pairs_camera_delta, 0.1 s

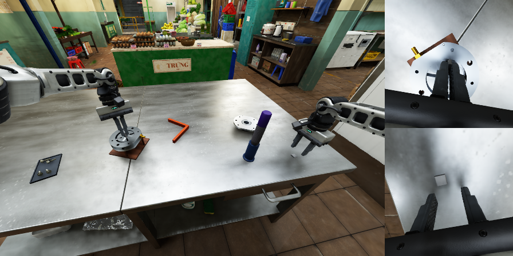R 456 88 588, -1 77 64, -34 -60 72, 39. L -274 16 558, 15 89 43, -84 34 -42, 5. Base. Head 0 40. Camera 478, 0 -77 -64

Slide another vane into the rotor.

L: position x=+0 y=+4 z=+2 rotation rx=-0.5 ry=+0.0 rz=+0.0 grip=-4 | base forward=+0 left=+0 turn_left=+0.0
